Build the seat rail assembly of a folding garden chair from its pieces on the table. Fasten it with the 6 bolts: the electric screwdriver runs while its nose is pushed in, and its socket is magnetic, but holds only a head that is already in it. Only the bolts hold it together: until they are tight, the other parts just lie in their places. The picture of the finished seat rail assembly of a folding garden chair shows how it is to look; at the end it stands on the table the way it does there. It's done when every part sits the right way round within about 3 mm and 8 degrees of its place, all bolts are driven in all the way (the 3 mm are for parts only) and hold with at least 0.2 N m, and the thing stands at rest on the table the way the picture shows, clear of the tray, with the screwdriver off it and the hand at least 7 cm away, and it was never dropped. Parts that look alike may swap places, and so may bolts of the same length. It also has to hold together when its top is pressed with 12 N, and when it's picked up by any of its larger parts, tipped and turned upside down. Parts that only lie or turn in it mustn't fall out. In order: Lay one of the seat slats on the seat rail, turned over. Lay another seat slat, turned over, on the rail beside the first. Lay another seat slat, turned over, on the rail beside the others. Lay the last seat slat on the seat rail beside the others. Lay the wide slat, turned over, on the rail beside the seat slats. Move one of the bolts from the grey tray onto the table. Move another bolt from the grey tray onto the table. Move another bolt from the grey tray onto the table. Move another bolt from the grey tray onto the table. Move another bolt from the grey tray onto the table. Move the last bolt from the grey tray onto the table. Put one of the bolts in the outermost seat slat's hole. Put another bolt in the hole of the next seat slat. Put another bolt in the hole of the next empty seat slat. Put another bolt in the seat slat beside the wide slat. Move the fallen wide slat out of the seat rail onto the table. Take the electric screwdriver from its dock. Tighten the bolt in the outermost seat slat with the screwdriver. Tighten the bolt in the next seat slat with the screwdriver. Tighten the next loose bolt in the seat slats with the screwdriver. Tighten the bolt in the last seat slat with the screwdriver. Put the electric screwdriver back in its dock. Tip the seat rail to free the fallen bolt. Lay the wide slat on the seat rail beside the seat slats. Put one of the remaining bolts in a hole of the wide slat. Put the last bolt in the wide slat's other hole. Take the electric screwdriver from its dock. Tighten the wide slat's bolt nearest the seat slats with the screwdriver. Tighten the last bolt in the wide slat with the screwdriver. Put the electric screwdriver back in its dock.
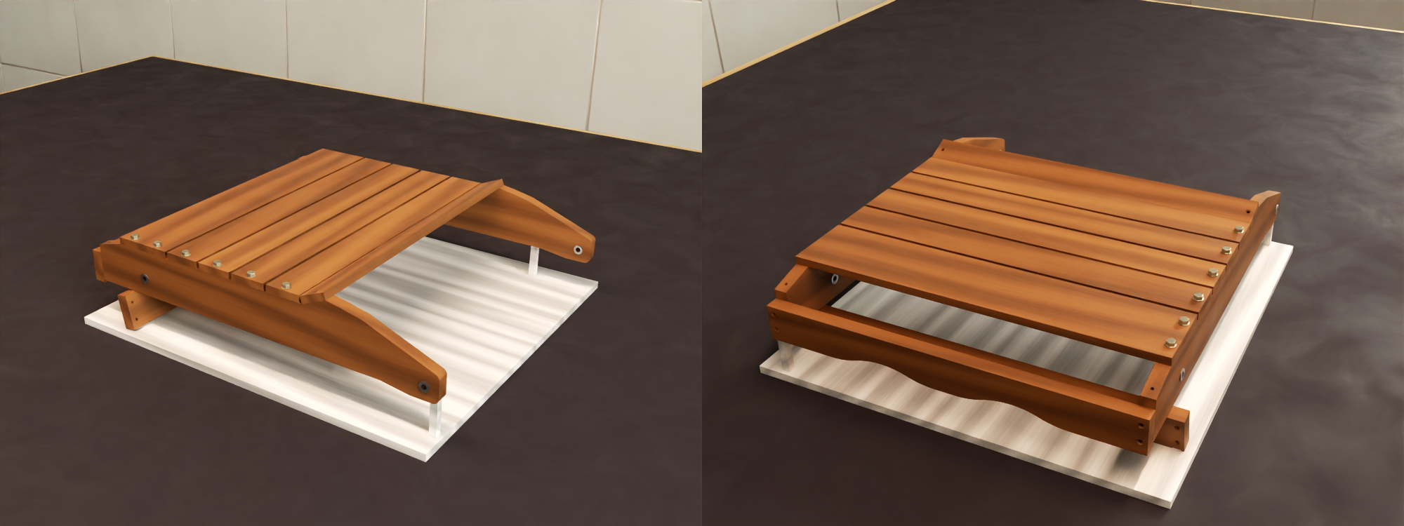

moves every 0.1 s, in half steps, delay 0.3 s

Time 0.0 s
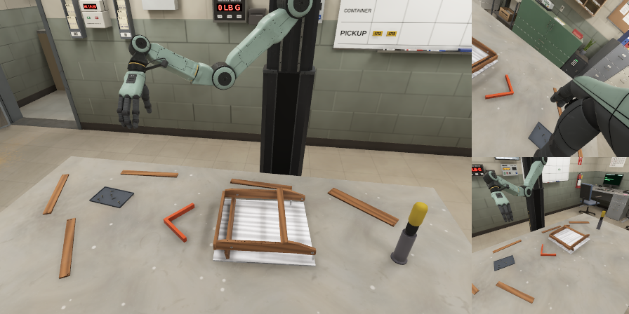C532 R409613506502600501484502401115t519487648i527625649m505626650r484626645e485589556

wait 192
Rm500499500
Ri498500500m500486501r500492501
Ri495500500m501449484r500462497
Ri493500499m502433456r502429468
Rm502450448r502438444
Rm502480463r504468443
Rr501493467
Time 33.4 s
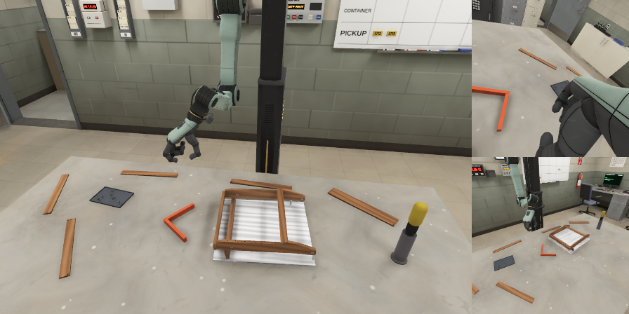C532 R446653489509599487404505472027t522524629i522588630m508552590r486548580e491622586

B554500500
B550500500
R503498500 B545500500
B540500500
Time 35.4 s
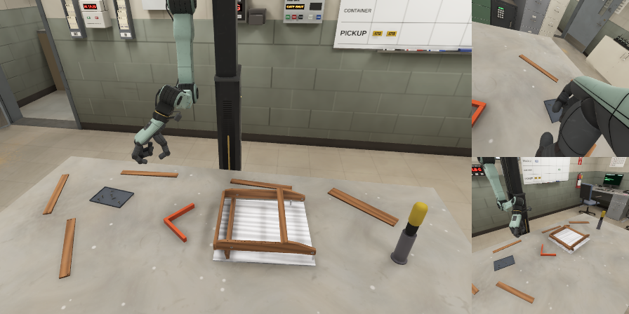C532 R422653487512599490413505451027t522524629i522588630m508552590r486549580e440621592

R516500500500496500500 B500500561
R513500500 B500500564
R513500500500498500500 B500500566
R510500500 B500500567
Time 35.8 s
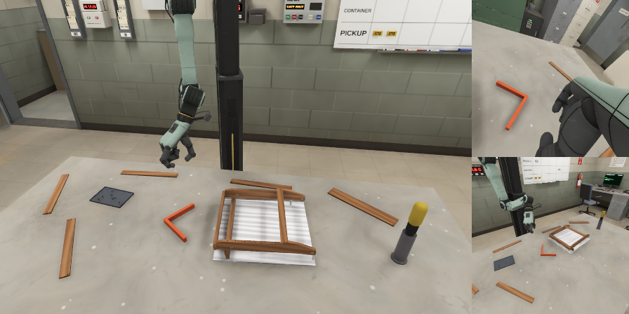C532 R446653482513599492423505436027t522524629i522588630m508552590r486549580e446621589

R507500501500498497500 B500500567
B500500567
B500500566
R497498500 B500500565
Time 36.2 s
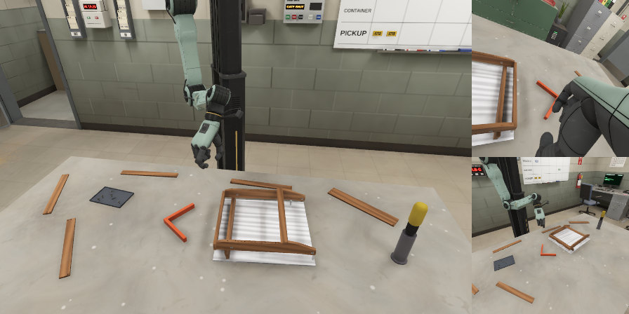C532 R476653482514599495439505421027t522524629i522588630m508552590r486549580e452621586

R496498499 B500500562
R491500498500502500500 B500500559
R488500496 B500500556
R488500496500502500500 B500500552
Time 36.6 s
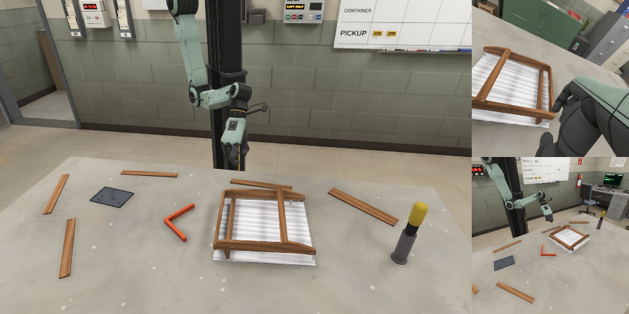C532 R504653488516599499457506410027t522524629i522588630m508552590r486549580e458621585

R487500494500504500500 B500500548
R483500492 B500500543
R482500491500504500500 B500500537
R480500489500506500500 B500500531
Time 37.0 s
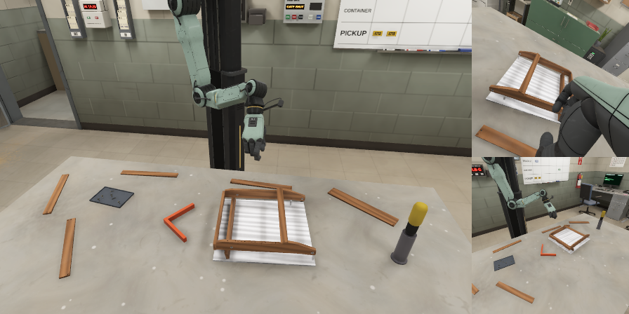C532 R525653498516599502474506404027t522524629i522588630m508552590r486549580e463621585

R480500487 B500500525
R480500487500504500500 B500500519
R479500488500506500500 B500500513
R477498487499506502500
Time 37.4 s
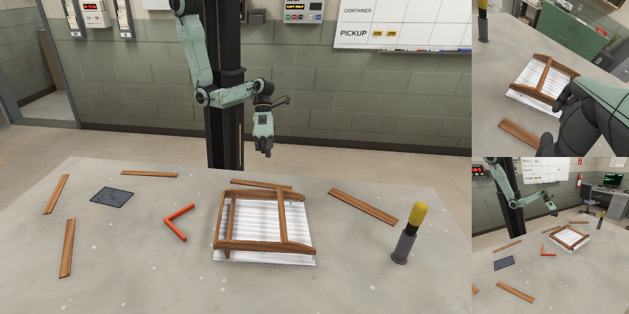C532 R534653503516599503481506402027t522524629i522588630m508552590r486549580e466621585

R477498484499506502500
R482500488500504500500
R488500493500504500500
hold
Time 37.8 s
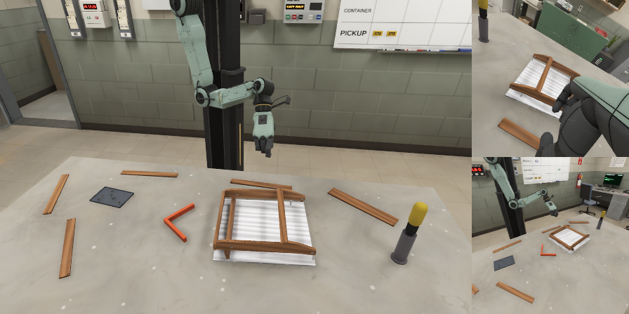C532 R533652502516599502480505402027t522524629i522588630m508552590r486549580e466622585

R498500499
hold
hold
hold
hold
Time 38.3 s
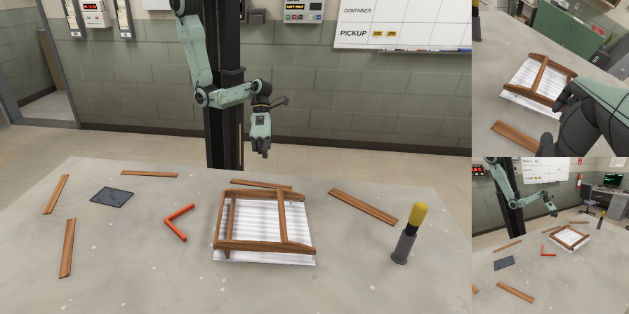C532 R530653501516599502477505403027t522524629i522588630m508552590r486549580e465622585

hold
R500502500
R500514500
R500530500
R498556499
R498580499500498500500
R498584499
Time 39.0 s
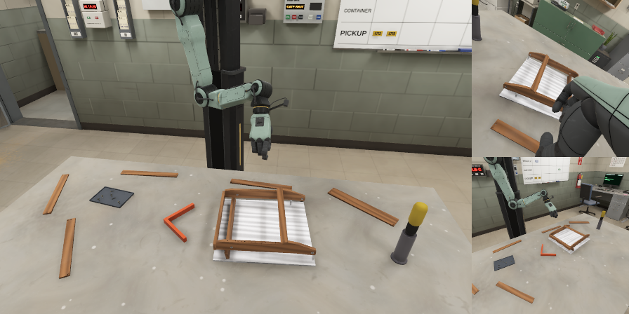C532 R530654501515599502478505403027t522524629i522588630m508552590r486549580e465622585

R498574499
R500552500
R500532500498498499500
R500516500
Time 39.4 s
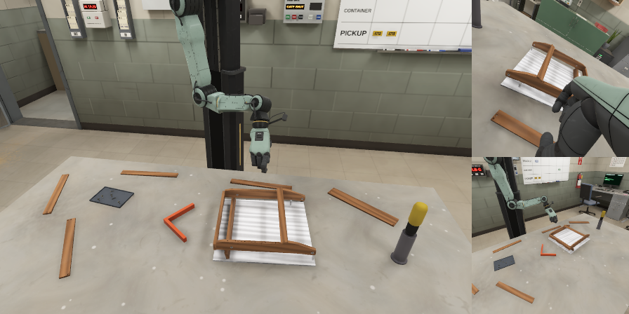C532 R530671500515599503478506403027t522524629i522588630m508552590r486549580e463622587

hold
R499500502
hold
hold
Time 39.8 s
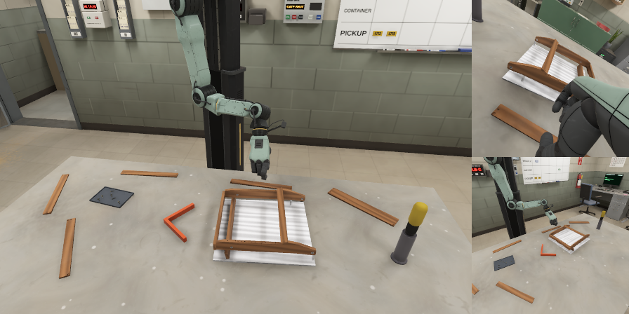C532 R530678500515599502479505402027t522524629i522588630m508552590r486549580e462623588

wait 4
R500504500
R500516500
R500532500
R500550503498500499500
R502556504
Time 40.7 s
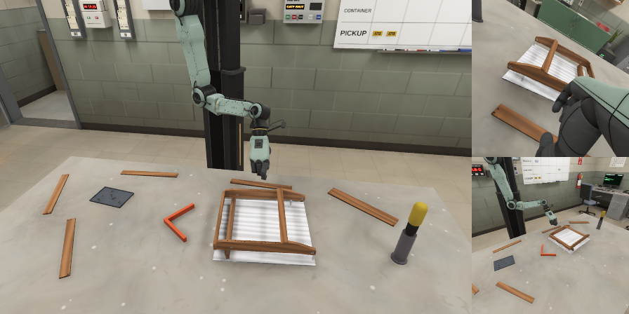C532 R530678500516599502479505402027t522524629i522588630m508552590r486549580e462623588

R502548501498500499500
R500532500
R499522502
R499514502
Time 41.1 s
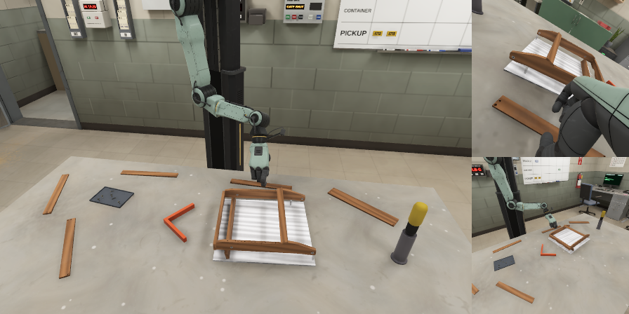C532 R530688501516599502479505402027t522524629i522588630m508552590r486549580e462623588

hold
hold
hold
R500500500
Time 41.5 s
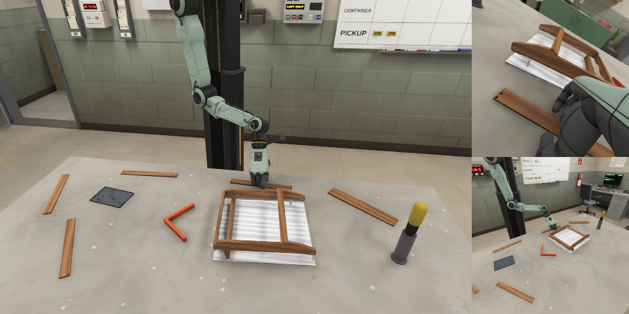C532 R530693501516599501479505402027t522524629i522588630m508552590r486549580e462623588

hold
hold
R500500500
R500502500
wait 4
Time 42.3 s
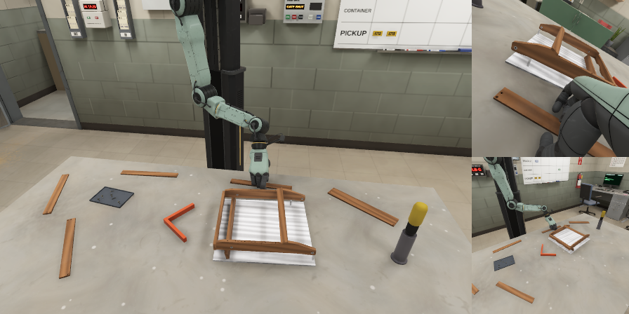C532 R530694501516599501479505402027t522524629i522588630m508552590r486549580e462623588

hold
hold
R500502500
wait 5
R500502500
hold
R500504500
Rt500504500i500497501
Rt500505500i500496501
Rt500505500i500496501
Ri500495500
Rt500502499i500495500
R500504503501500498500i500495500
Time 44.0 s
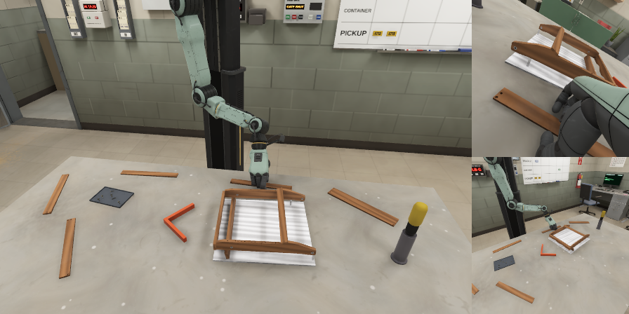C532 R530694501516599501479504402024t522526629i522587630m508552590r486549580e462622587

Rt500502500i500495500
Rt500503501i500496501
Rt500503500i500496500
Rt500503500i500495501
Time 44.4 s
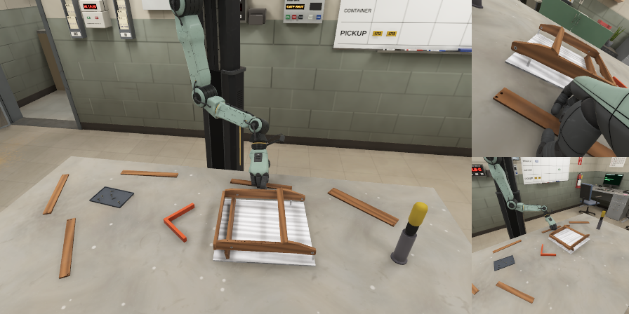C532 R530694501517599501479504402017t522531628i523581630m508552590r486549580e462623588

Rt500503500i500498500
Rt500500499m500500499
Rt501502498i501497498m500500497r500500498
Rm500499496r500500496
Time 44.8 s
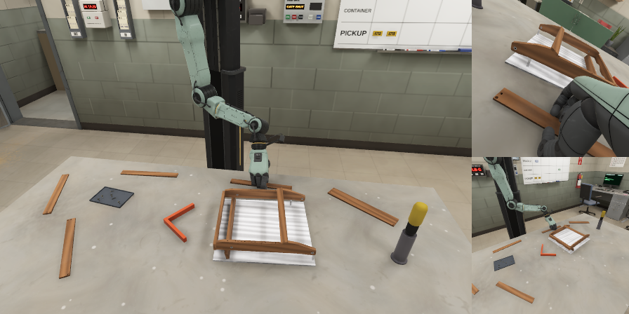C532 R530694501517599501479504402012t522534629i523577631m508552590r486549580e462623588

Rt500503499i500496499m500500496
Ri500495499m500500496r500500496
Rt500503499m500500496r500500497
Rt500504499i501494498m500500496r500500497
Rm500500496r500501497
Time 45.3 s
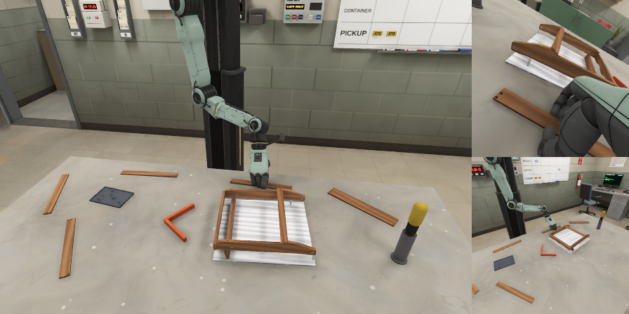C532 R530694501517599501479505402011t523534628i524577630m508552586r486549576e462623588

R499502502m500500496r500501497
R499490502m500500497r500501497
R500478500m500501497r500501497
R501472498
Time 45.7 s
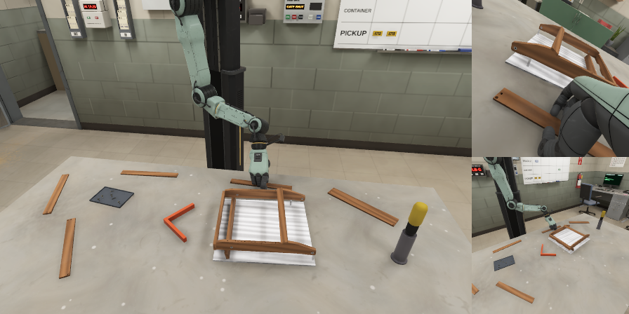C532 R530694501517599501479505402011t522534628i523577630m508552580r486549572e462623588

R500476500m500502498r500501498
R499486502r500501499
Rr500501499
hold
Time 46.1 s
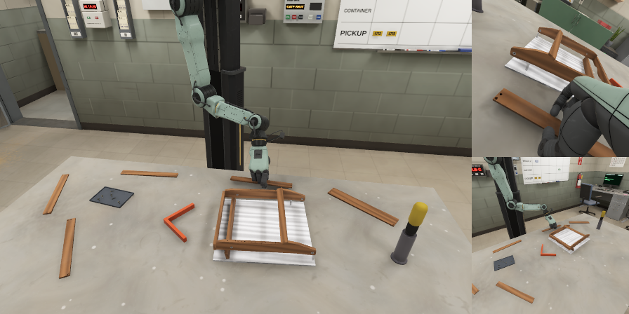C532 R530690501517599501479505402012t522534629i523577630m508553576r486550569e462623588

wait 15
Rt501505498
hold
hold
hold
hold
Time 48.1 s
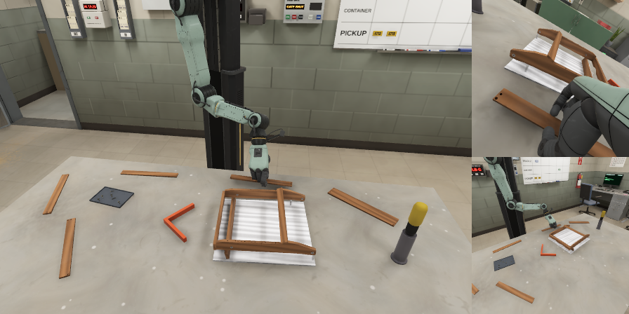C532 R530689501517599501479505402013t522534629i523577630m508555576r486552567e461623588

Rt500505498
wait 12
R500498500
R494488498500502500500
R487472494500504500500
R473452492500506500500
R463432488500508500500
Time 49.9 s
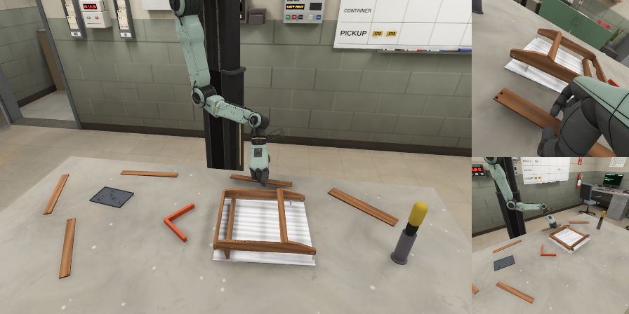C532 R530689501517599501479505402013t523534629i523577630m508555576r486552567e461623588

R451426484500510500500
R441430481501510498500
R428442478501514498500
R418456475500516500500
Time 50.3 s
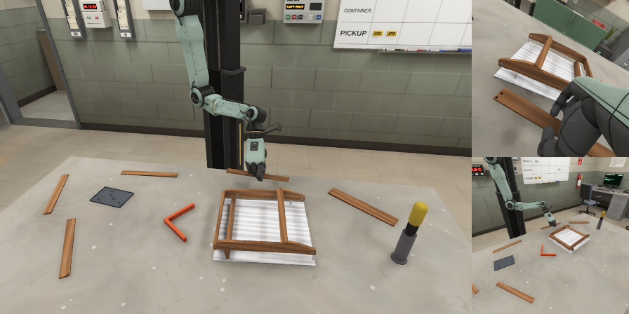C532 R525678499518598500475505403013t523534629i523577630m508555576r486552567e459623590

R412474473498518499500
R408490470500518497500
R407496469501518498500
R406498471500518500500
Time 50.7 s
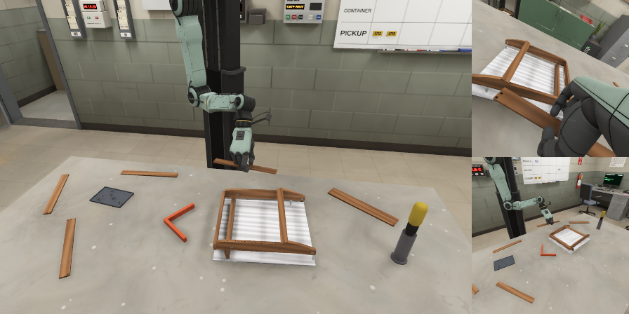C532 R510665494519598499465505406013t523534629i523577630m508555576r486552567e455624591

R407500472498520499500
R407500472498520499500
R407500472500518500500
R408502475500518500500
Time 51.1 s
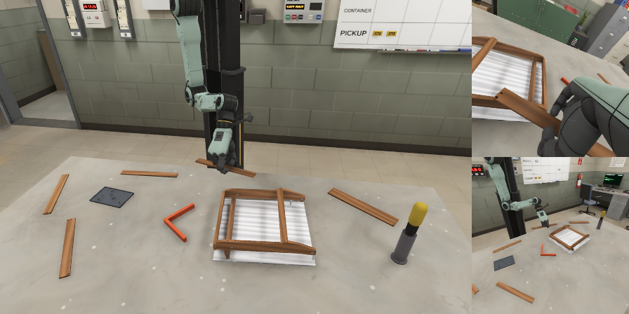C532 R492663489521598497455507411012t523534629i523577630m508555576r486552567e452624593

R409508473497518500500
R412520473497520500500
R414534473500518500500
R419542473500516500500
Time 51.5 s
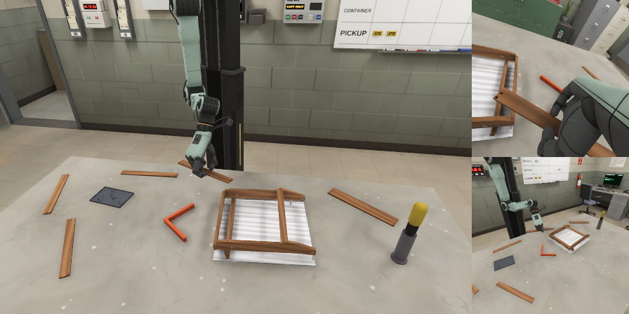C532 R469664482522597493441508419012t523534629i523577630m508555576r486552567e450624593

R432548479498514499500
R448548484497512500500t499505497
R468536489499508502500
R482522493499504502500
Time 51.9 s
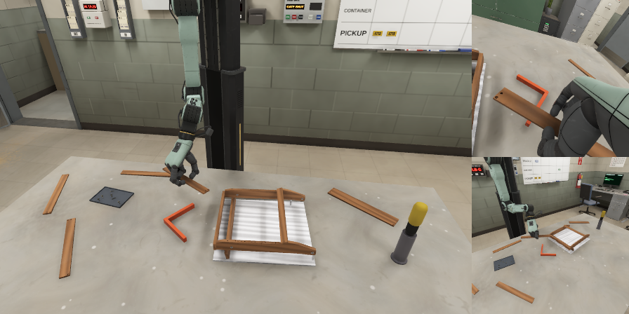C532 R450670476523597490431509428012t523534629i523577630m508555575r486552567e449624590

R490512497t500505498
R497504500
hold
hold
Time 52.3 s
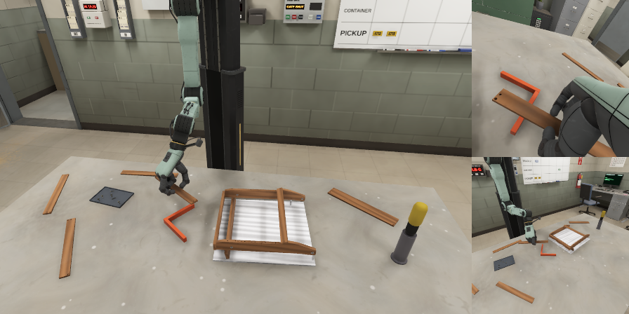C532 R442678473523597488427509432012t522534629i523577631m508555575r486552567e448624588

hold
hold
hold
hold
R500510500
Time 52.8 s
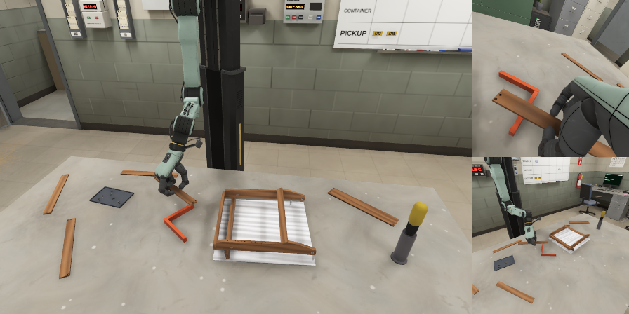C532 R441679473522597488427508432012t522534629i523577631m508555575r486552567e448624589

R500526500500502500500
R501536498
R503542500498502499500
R502538501
R500528503t501505498
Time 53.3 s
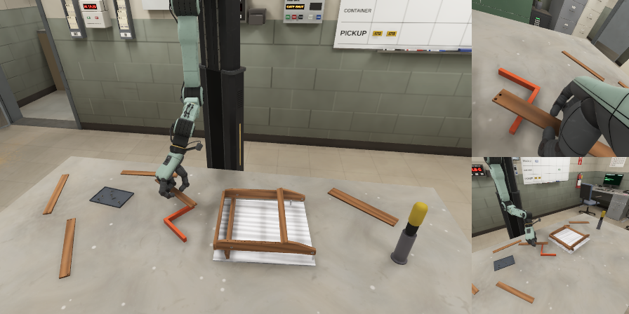C532 R441683473522597488426508433012t522534629i523577631m508555575r486552567e448624588

R500516500
hold
hold
hold
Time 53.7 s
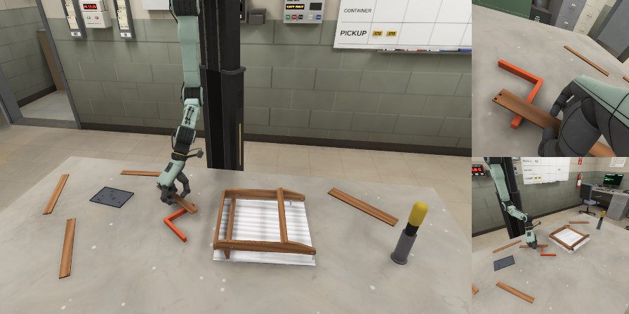C532 R442690473523597487426508433012t522534629i523577631m508555576r486552567e448624588

hold
Rt500503498i500496498
Rt500501500i500499500
Rt500499500i500501500
hold
Rt500498500i500501500
Rt500498500i500502500
Rt500496500i499504500
Rt500493501i499507500m500499505r500498504
Rt500493501i499508500m500499507r500497507
Rt500496500m500500507r500497508
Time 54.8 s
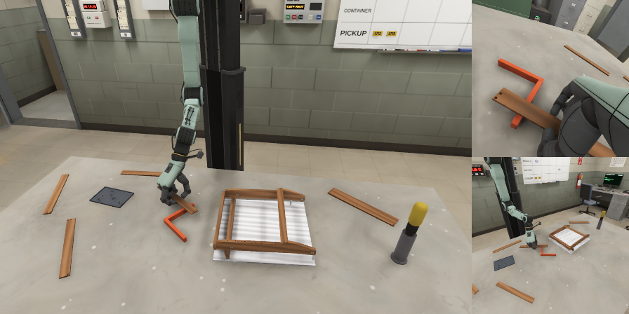C532 R442691473522597487426508433016t522532629i523579630m508555575r486552567e448624588

Rm500500507r500499507
Rm500499506r500500505
R499498502m500499505
R499488502r500500502
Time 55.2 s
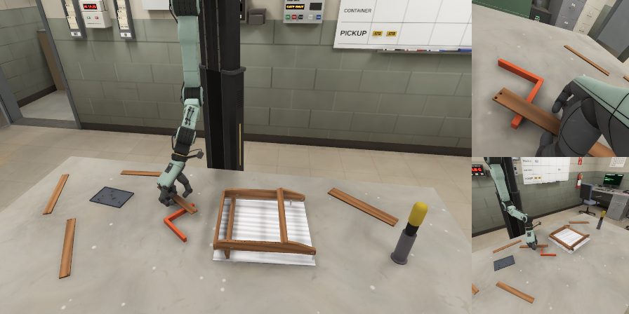C532 R442691473522597487426508433027t522525629i522588631m508554583r486548575e448624588

R500476500
R500458500m500500501
R500444500
R500444500
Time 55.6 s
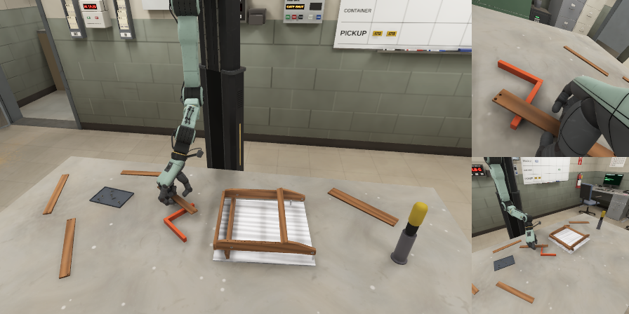C532 R441689473522597487426508433026t522525629i522588631m508553589r486548579e448624588

R500454500
R500468497
R500480497
R500492500
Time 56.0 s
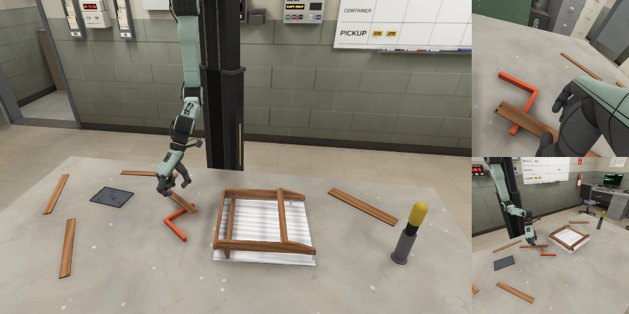C532 R442677473522597487426508433026t522525629i522588631m508553590r486548580e448624589

hold
hold
hold
hold
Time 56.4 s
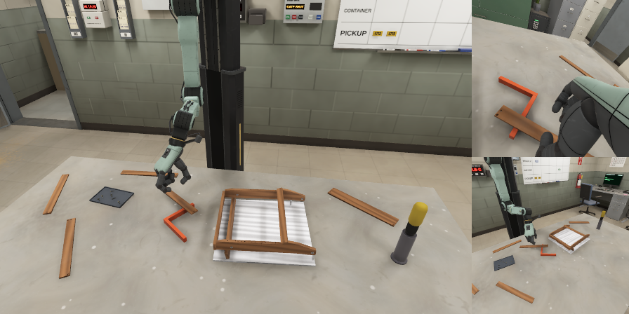C532 R441674473522597487426508433026t522525629i522588631m508553590r486548580e448624589

Rt500498503i499503505
Rt501491512i498513514
Rt500477519i497526518
Rt499469515i499527512
Rt499473505i500520502
Rt498486499i501509499
Rt498494499
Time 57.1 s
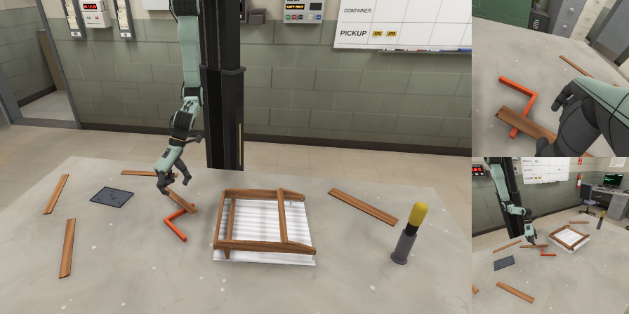C532 R442674473522597487426508433045t523514642i519604646m508553590r486548580e448624589

hold
hold
R504500495502500501500t500507501i500493501
R513500487503500505500t500511501i500490501
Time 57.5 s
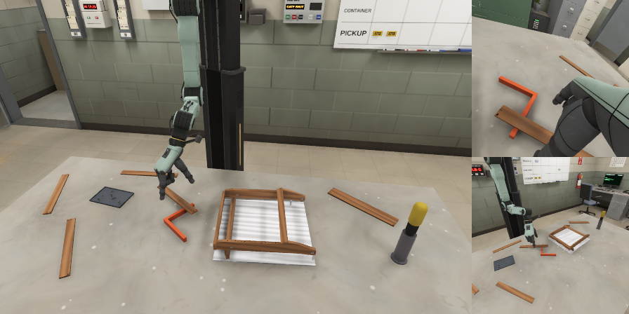C532 R442674473522597487426508433081t520488648i520624649m508553590r486548580e448624589

R528498471507500511500t500513501i500488501
R547500451510498516500t500511500i500490500
R557500441512496520500t500510500i500490500
R555498444512498520500t500510500i500490500
